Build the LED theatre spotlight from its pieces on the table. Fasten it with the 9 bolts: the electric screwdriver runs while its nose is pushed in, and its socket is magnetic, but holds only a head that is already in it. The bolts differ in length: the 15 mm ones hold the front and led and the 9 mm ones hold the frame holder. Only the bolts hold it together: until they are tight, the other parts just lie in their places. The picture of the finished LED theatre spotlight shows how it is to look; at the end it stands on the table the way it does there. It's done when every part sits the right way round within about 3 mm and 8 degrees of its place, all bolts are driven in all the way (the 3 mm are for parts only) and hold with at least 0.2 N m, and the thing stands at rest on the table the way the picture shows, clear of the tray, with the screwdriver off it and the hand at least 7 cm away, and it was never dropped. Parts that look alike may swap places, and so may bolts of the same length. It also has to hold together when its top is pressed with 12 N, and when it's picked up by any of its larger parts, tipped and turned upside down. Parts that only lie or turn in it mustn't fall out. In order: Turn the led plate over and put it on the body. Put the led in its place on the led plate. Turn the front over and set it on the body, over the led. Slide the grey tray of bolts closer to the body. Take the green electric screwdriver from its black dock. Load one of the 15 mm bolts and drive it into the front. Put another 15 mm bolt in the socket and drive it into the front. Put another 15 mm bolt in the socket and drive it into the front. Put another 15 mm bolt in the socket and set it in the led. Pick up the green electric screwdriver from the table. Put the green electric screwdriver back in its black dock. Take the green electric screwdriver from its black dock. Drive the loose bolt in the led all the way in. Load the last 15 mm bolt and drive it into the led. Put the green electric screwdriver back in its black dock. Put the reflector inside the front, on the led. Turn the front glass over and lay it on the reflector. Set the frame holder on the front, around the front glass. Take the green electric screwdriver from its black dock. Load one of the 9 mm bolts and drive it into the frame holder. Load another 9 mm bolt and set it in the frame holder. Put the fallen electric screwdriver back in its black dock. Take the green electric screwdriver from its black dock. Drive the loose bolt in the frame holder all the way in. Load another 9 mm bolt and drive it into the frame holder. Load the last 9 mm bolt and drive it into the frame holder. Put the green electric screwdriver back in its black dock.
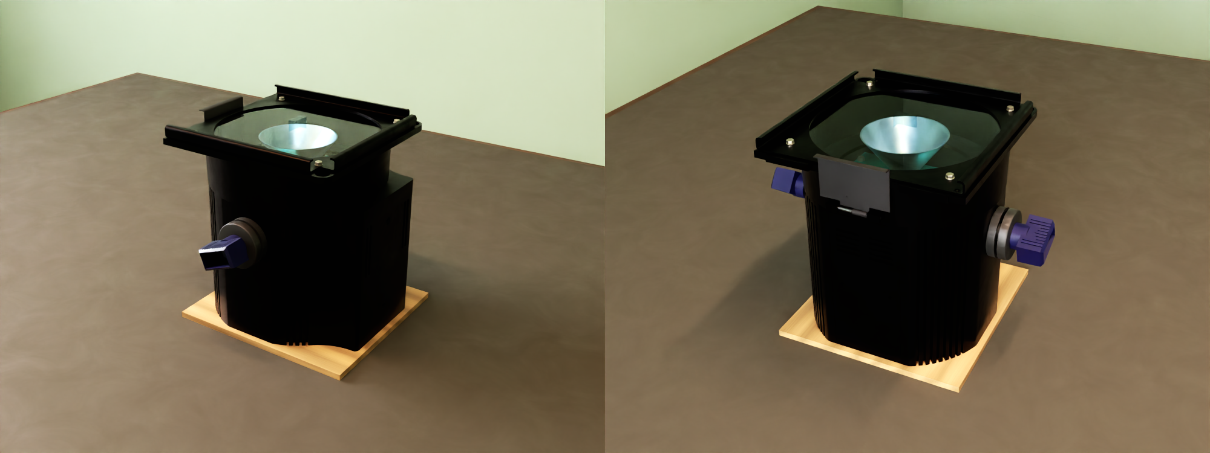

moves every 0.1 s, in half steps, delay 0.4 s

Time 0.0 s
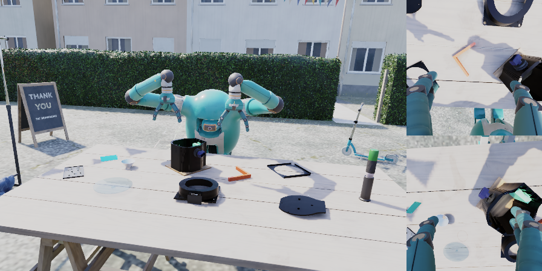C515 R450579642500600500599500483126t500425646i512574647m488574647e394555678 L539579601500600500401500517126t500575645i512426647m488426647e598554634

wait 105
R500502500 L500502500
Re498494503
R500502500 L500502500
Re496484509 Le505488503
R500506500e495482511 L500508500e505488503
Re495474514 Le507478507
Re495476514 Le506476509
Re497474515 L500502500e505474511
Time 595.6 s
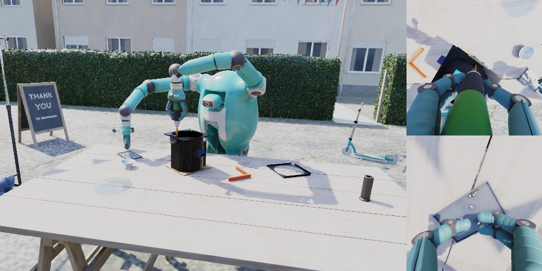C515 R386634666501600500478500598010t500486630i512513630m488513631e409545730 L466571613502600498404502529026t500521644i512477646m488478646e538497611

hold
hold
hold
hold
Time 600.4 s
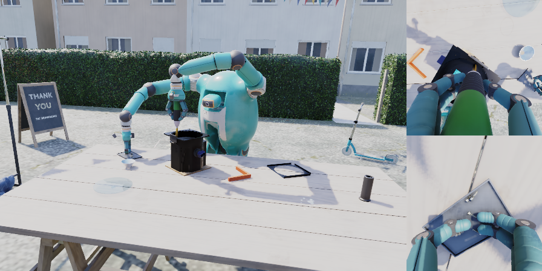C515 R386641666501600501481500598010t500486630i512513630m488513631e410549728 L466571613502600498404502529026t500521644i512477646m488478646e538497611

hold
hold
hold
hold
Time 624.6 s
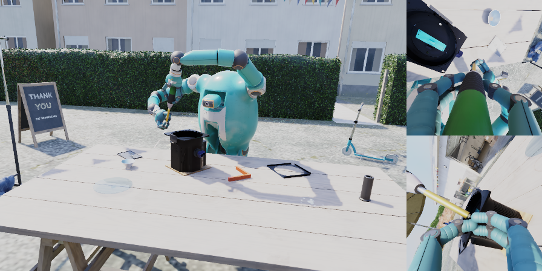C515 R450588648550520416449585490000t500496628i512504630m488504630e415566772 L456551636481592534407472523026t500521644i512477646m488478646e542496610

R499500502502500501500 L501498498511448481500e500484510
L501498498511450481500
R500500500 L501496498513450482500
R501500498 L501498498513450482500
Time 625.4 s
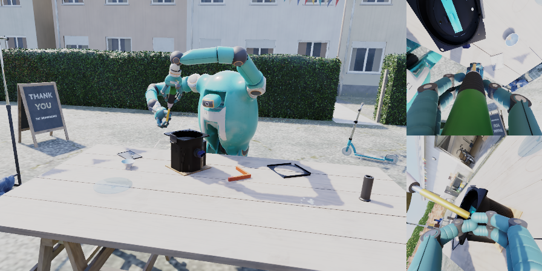C515 R450587649548532419441581497000t500496628i512504630m488504630e411554769 L456551636482592535409497459026t500521644i512477646m488478646e541492613

R500498500503498502500 L500498500506468487500
R497500500509498508500 L500498500501498498500
R497498500511498512500 L500496500496522509500
R499496502512498511500 L500498500492536514500
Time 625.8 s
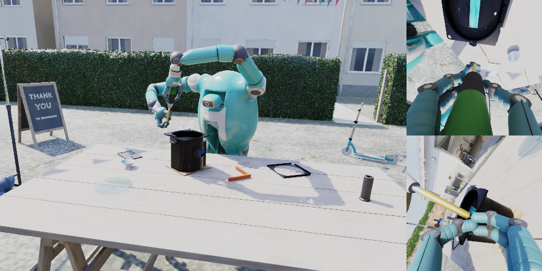C515 R450587649548532419441581497000t500496628i512504630m488504630e411554769 L456551635481591536432514428026t500521644i512477646m488478646e541489614

R498496503507500507500 L500498500492532511500
L500498500
R499500502502500501500
R500500500
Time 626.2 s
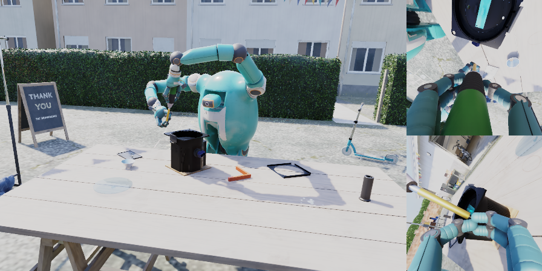C515 R450587649548538421437578500000t500496628i512504630m488504630e409548767 L456551635481591536437517424026t500521644i512477646m488478646e541489615

hold
hold
hold
hold
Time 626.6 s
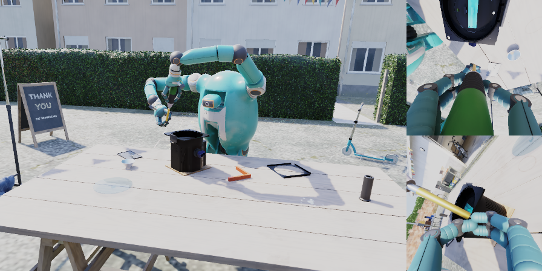C515 R449587649546543422435576503000t500496628i512504630m488504630e408543766 L456551635482592536426511434026t500521644i512477646m488478646e541490614

hold
Rt500502499i500498499
Rm500498499
R499502502i500499499
R499506502t500501499
R499508504i500499500m500499500
R498512506
R497512505
R498508503
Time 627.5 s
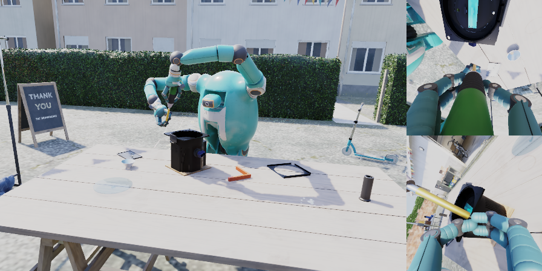C515 R449587649546543423435576503000t500496628i512504630m488504630e408543766 L456551635482592536426511434026t500521644i512477646m488478646e541490614

R500504500t500501500
hold
hold
hold
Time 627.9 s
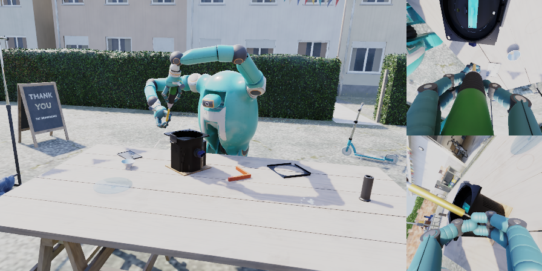C515 R449589650546543423435576503000t500496628i512503630m488505630e409545767 L456551635482592536426511434026t500521644i512477646m488478646e541490614

hold
hold
hold
hold
hold
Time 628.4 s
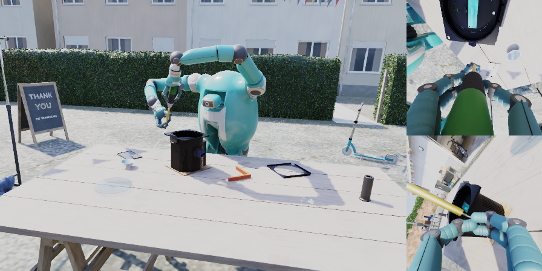C515 R449590650546543423435576503000t500496629i512503630m488505631e409545767 L456551635482592536426511434026t500521644i512477646m488478646e541490614

hold
hold
hold
hold
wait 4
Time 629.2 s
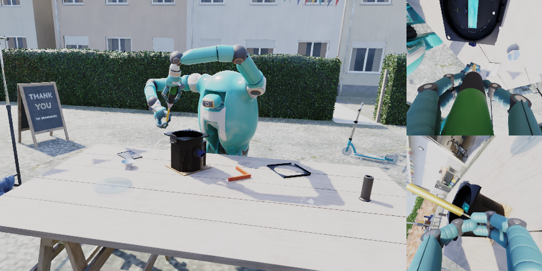C515 R449589650546543423435576503000t500496629i512503630m488505631e409545767 L456551635482592536426511434026t500521644i512477646m488478646e541490614

hold
hold
hold
hold
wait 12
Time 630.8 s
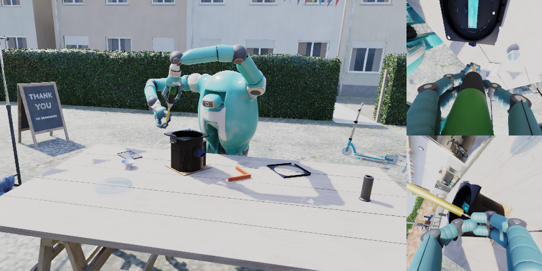C515 R449589650546543423435576503000t500496629i512503630m488505631e409545767 L456551635482592536426511434026t500521644i512477646m488478646e541490614

hold
hold
hold
hold
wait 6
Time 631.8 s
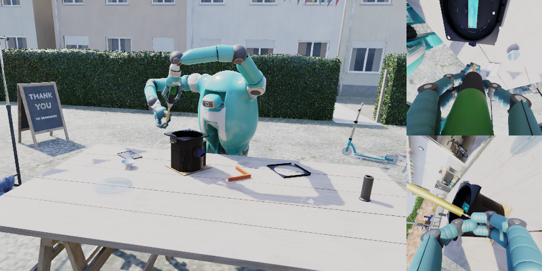C515 R449589650546543423435576503000t500496629i512503630m488505631e409545767 L456551635482592536426511434026t500521644i512477646m488478646e541490614

hold
hold
hold
hold
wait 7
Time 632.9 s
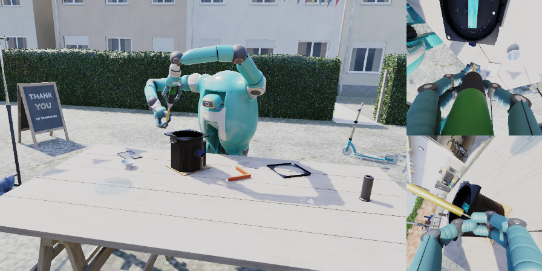C515 R449589650546543423435576503000t500496629i512503630m488505631e409545767 L456551635482592536426511434026t500521644i512477646m488478646e541490614

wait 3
R499500502i500501500
R495498511t500499500i500502500m500501500
R489498519t500496501i500504501m500502500
R488498524t500490501i500509500m500508500
R490498522i500508500
R492498514i500506500
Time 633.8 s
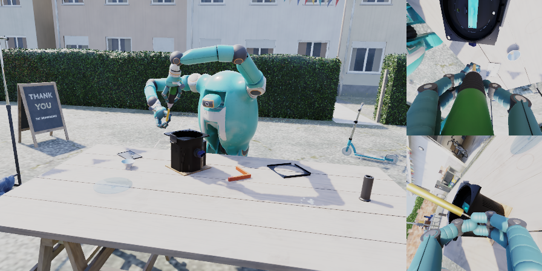C515 R449589650546543423435576503000t500496629i512503630m488505631e409545767 L456551635482592536426511434026t500521644i512477646m488478646e541490614

hold
hold
hold
hold
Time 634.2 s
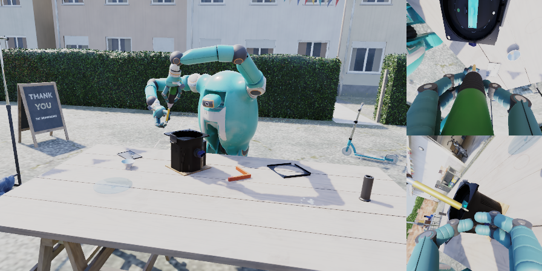C515 R446589655546543422435576503005t500488630i512510630m488510630e410545772 L456551635482592536426511434026t500521644i512477646m488478646e541490614

hold
hold
hold
hold
hold
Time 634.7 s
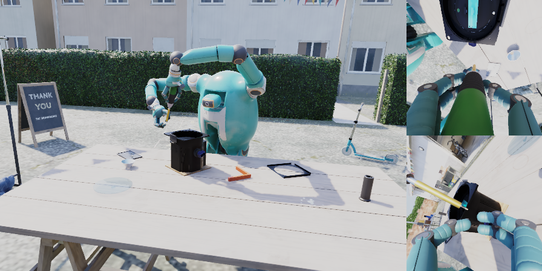C515 R446589655546543423435576503010t500486630i512513630m488513631e410545773 L456551635482592536426511434026t500521644i512477646m488478646e541490614

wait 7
R489506505501496508500 L501494498
R462522513505490528500 L505484493
R435538516508480547500 L510480482491500496500
R422552511512472560500e491478474 L517488461473500486500
R417562508516464565500 L522498447460498480500
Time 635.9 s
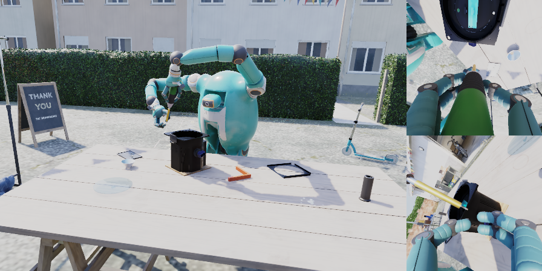C515 R446589655546543423435576503010t500486630i512513630m488513631e410545773 L456551635482592536426511434026t500521644i512477646m488478646e541490614

R414564504518460566500 L524500441456496479500
R414564504521456564500 L521508449459498481500
R414564504524452560500 L512526472476498488500
R416564502526448557500 L505542489491500496500e489502505
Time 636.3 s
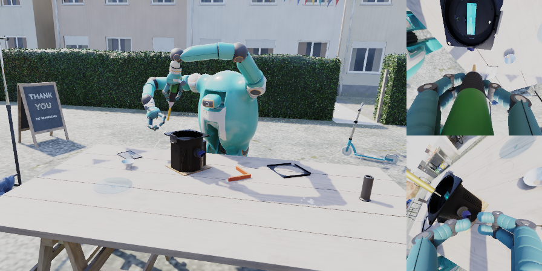C515 R434597658540561432415552496010t500486630i512513630m488513631e409542770 L458549631486595527427508433026t500521644i512477646m488478646e541487616

R415564499529446552500 L502548497497500498500
R416564498531444546500 L500546500
R422564500533446540500 L497540500
R436566501529454532500 L500530500
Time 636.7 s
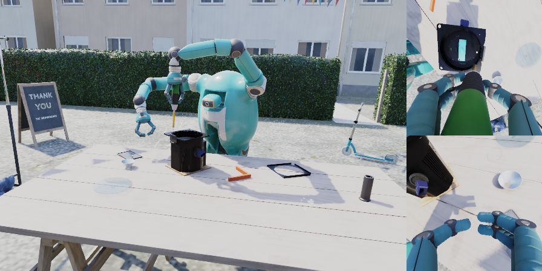C515 R415612660525585454406511469010t500486630i512513630m488513631e407543759 L462552620498600501428499430026t500521644i512477646m488478646e538483622

R463568501518472520500e511524446 L502514501
R488562499509488508500
R498550499
R502536501
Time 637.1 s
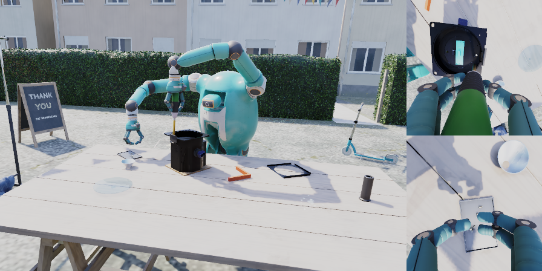C515 R396627661507598482426492433010t500486630i512513630m488513631e407548742 L462562620499600500428499430026t500521644i512477646m488478646e536486621

R502518501
hold
hold
hold
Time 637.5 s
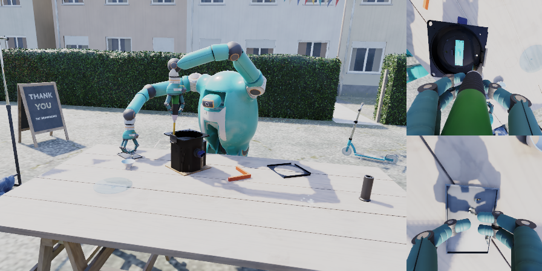C515 R391640661500600491437493423010t500486630i512513630m488513631e409553733 L463564620499600500428499430026t500521644i512477646m488478646e535486621

R500500500
hold
hold
L500498500
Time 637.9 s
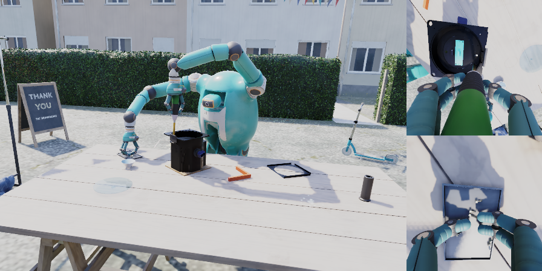C515 R391642661500600491437493423010t500486630i512513630m488513631e410555733 L463564620499600500428499430026t500521644i512477646m488478646e535486621

hold
hold
hold
hold
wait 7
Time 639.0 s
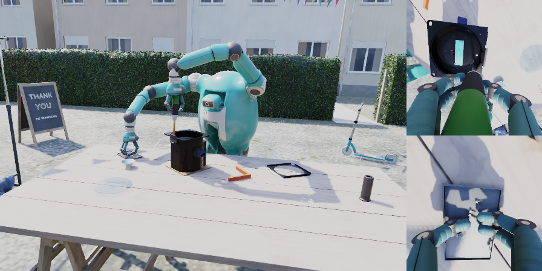C515 R391642661500600491437493423010t500486630i512513630m488513631e410555733 L462564620499600500428499430026t500521644i512477646m488478646e535486621

hold
hold
hold
hold
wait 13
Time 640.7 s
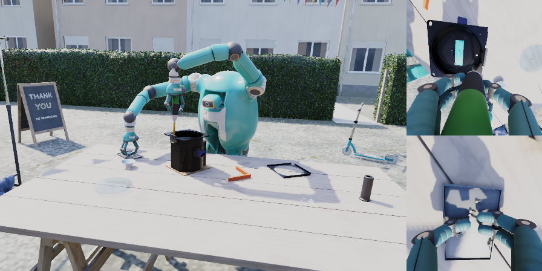C515 R391642661500600491437493423010t500486630i512513630m488513631e410555733 L462564620499600500428499430026t500521644i512477646m488478646e535486621

hold
hold
hold
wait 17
R502504501 L496500499
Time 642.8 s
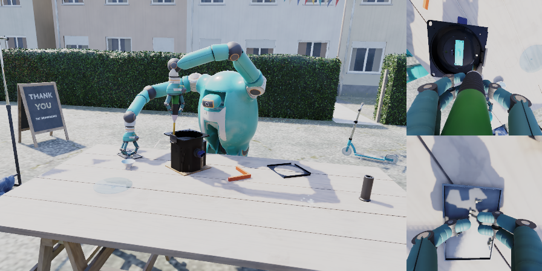C515 R391642661500600491437493423010t500486630i512513630m488513631e410555733 L462564620499600500428499430026t500521644i512477646m488478646e535486621

R502508501 L491504499
R502510501 L494506498
R500506500 L500504500
R500504500 L502502501
R500506500t500501500 L502504501
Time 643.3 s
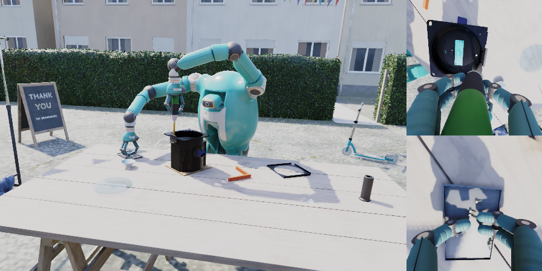C515 R391642661500600491437492423010t500486630i512513630m488513631e410555733 L462564619499600500428499430026t500521644i512477646m488478646e535487621

R500506500t500503499i500498499m500498499 L499506502
Rt500504499i500497499m500497499 L497506500
Rt500505498i500496498m500496498
R500504500
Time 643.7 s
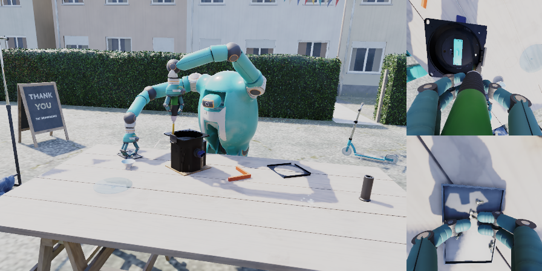C515 R392643661500600491437493423009t500486629i512513630m488513631e410556733 L461566619499600500428499430026t500521644i512477646m488478646e534488621

Rm500498499
Rt500501500i500498500m500498500
R500502500
Rt500501501
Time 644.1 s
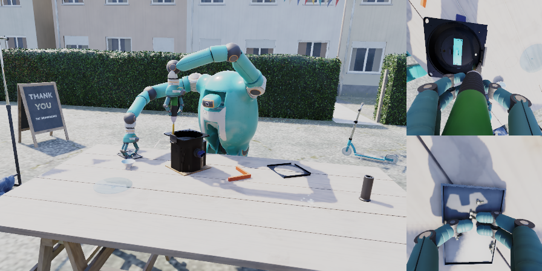C515 R392644661500600491437493423003t500490627i512510629m488510629e410556733 L461566620499600500428499430026t500521644i512477646m488478646e534488621

Ri500499500m500499501
Rt500501501i500499500m500499501
Ri500498500m500498501
Rt500501500
